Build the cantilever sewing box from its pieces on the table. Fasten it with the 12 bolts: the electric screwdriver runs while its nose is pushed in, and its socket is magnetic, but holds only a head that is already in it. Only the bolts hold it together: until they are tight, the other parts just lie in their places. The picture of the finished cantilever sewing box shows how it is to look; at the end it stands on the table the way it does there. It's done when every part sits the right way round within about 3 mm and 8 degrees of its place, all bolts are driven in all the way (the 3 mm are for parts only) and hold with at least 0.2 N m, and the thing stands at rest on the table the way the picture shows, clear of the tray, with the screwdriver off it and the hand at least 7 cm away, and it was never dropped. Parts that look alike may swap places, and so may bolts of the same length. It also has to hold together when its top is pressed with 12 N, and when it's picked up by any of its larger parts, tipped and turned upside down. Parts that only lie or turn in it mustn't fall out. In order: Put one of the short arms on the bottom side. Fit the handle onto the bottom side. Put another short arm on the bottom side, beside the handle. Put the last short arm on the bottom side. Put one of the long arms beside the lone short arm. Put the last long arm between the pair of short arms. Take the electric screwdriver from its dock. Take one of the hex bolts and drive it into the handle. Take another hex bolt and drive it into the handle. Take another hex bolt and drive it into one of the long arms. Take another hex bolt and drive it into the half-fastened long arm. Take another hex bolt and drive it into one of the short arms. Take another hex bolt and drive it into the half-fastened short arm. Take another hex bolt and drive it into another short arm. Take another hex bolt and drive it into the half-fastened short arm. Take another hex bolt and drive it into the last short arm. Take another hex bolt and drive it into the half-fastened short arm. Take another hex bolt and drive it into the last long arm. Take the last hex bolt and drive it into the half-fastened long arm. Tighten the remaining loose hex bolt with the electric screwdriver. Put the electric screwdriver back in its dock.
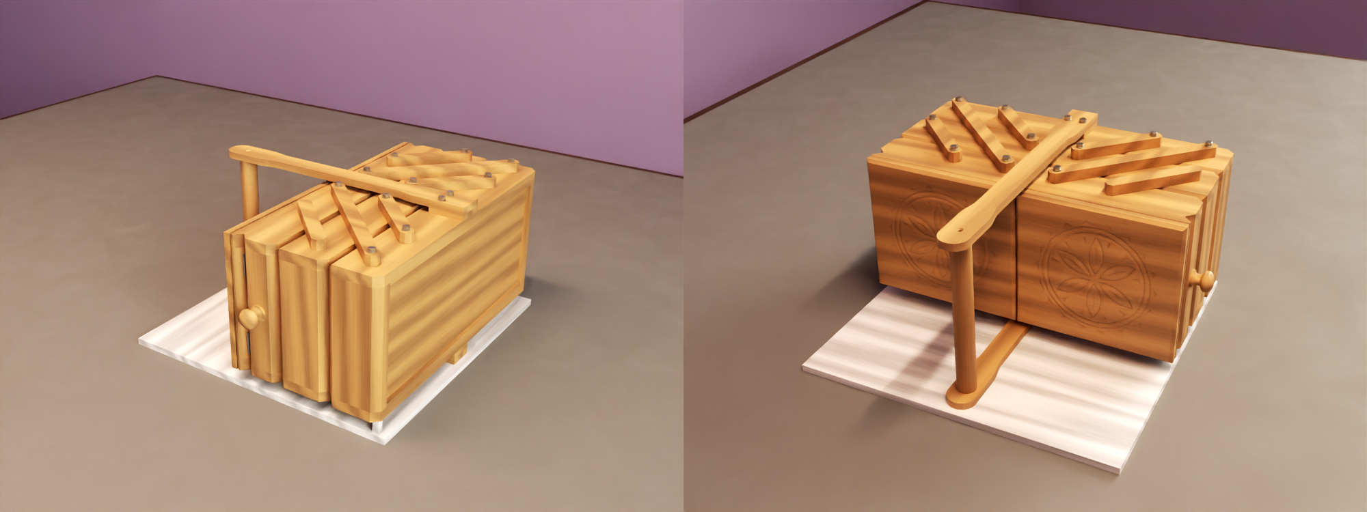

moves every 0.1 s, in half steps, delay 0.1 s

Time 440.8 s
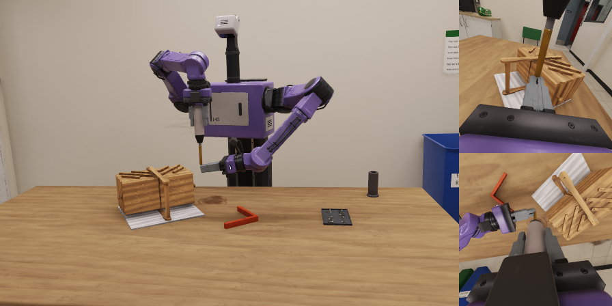C513 R469563632500600500401500515036e429507706 L469603632402516515515500599002e580537644

R502494501
hold
hold
hold
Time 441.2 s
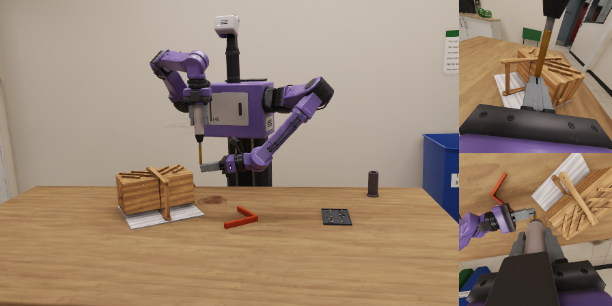C513 R469562632500600500401500515036e430507706 L469603632402515515515500599002e580537644

hold
hold
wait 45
L499498502500500500515
L499498502500500500512
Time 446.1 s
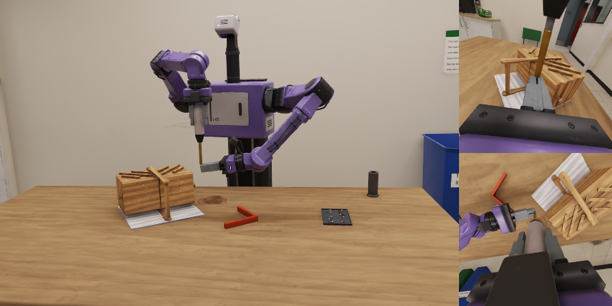C513 R469562632500600500401500515036e430507706 L469603632402515515515500599017e580537644

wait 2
R499496502
hold
R499494502 L504500500
R495488504 L514498499
R485480510 L532498495499500497500
